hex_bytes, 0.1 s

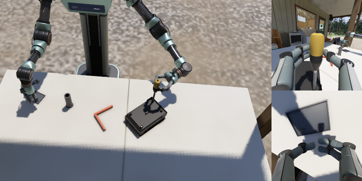R -569 1359 883, -14 99 -8, 80 7 -59, 5, tips 0 -12 129, 12 11 131, -12 10 130. L 212 1169 892, -79 -6 -61, -61 -1 79, 30, tips 0 23 144, 12 -24 146, -12 -24 146. Base. Camera 2164, 6 81 59, 100 -7 0

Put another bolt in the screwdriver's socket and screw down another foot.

800800800800800800F61800800800800800800800800800800800800800800800E14800800800800800800800800800800800800
